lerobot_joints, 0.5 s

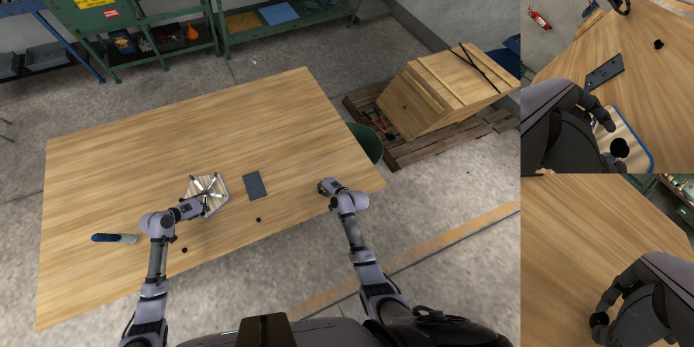R joints -10 18 94 29 -48 -19, 413 -349 29, 0 0 -100, 97 26 1, 4, tips 15 33 124, 22 60 126, 5 44 65, -12 42 58, -28 39 53. L joints -12 17 107 52 -71 -63, 373 248 74, 9 -6 -99, -45 89 -9, 21, tips 15 -21 124, 23 -72 125, 5 -44 74, -11 -40 66, -27 -38 59. Torso joints 563. Base. Camera 215 -7 890, 36 -4 -93, -12 -99 0
{"right_j1.pos": -10.3, "right_j2.pos": 17.8, "right_j3.pos": 94.3, "right_j4.pos": 29.0, "right_j5.pos": -48.0, "right_j6.pos": -18.5, "right_grip.pos": 4, "right_thumb_x.pos": 14.6, "right_thumb_y.pos": 32.8, "right_thumb_z.pos": 124.4, "right_index_x.pos": 21.6, "right_index_y.pos": 59.7, "right_index_z.pos": 125.7, "right_middle_x.pos": 5.0, "right_middle_y.pos": 43.8, "right_middle_z.pos": 65.4, "right_ring_x.pos": -11.6, "right_ring_y.pos": 42.0, "right_ring_z.pos": 58.2, "right_little_x.pos": -27.5, "right_little_y.pos": 39.2, "right_little_z.pos": 53.1, "left_j1.pos": -11.5, "left_j2.pos": 17.3, "left_j3.pos": 107.2, "left_j4.pos": 52.1, "left_j5.pos": -70.9, "left_j6.pos": -63.3, "left_grip.pos": 22, "left_thumb_x.pos": 15.1, "left_thumb_y.pos": -21.4, "left_thumb_z.pos": 123.9, "left_index_x.pos": 22.7, "left_index_y.pos": -71.5, "left_index_z.pos": 125.2, "left_middle_x.pos": 5.0, "left_middle_y.pos": -43.6, "left_middle_z.pos": 73.8, "left_ring_x.pos": -11.3, "left_ring_y.pos": -40.2, "left_ring_z.pos": 65.7, "left_little_x.pos": -27.1, "left_little_y.pos": -37.7, "left_little_z.pos": 59.3, "t1.pos": 563.2, "forward.pos": 0.0, "left.pos": 0.0, "turn_left.pos": 0.0}

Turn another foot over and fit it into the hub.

{"right_j1.pos": -11.7, "right_j2.pos": 19.9, "right_j3.pos": 99.8, "right_j4.pos": 43.6, "right_j5.pos": -48.7, "right_j6.pos": -21.3, "right_grip.pos": 0, "right_thumb_x.pos": 15.9, "right_thumb_y.pos": 40.0, "right_thumb_z.pos": 122.4, "right_index_x.pos": 20.6, "right_index_y.pos": 52.8, "right_index_z.pos": 123.7, "right_middle_x.pos": 5.0, "right_middle_y.pos": 43.8, "right_middle_z.pos": 65.3, "right_ring_x.pos": -11.5, "right_ring_y.pos": 42.1, "right_ring_z.pos": 58.3, "right_little_x.pos": -27.2, "right_little_y.pos": 39.1, "right_little_z.pos": 53.4, "left_j1.pos": -7.8, "left_j2.pos": 19.1, "left_j3.pos": 109.4, "left_j4.pos": 58.7, "left_j5.pos": -75.8, "left_j6.pos": -44.9, "left_grip.pos": 28, "left_thumb_x.pos": 15.1, "left_thumb_y.pos": -17.4, "left_thumb_z.pos": 123.9, "left_index_x.pos": 22.7, "left_index_y.pos": -75.5, "left_index_z.pos": 125.2, "left_middle_x.pos": 5.0, "left_middle_y.pos": -43.6, "left_middle_z.pos": 73.9, "left_ring_x.pos": -11.5, "left_ring_y.pos": -40.2, "left_ring_z.pos": 65.3, "left_little_x.pos": -27.3, "left_little_y.pos": -37.5, "left_little_z.pos": 58.8, "t1.pos": 563.2, "forward.pos": 0.0, "left.pos": 0.0, "turn_left.pos": 0.0}
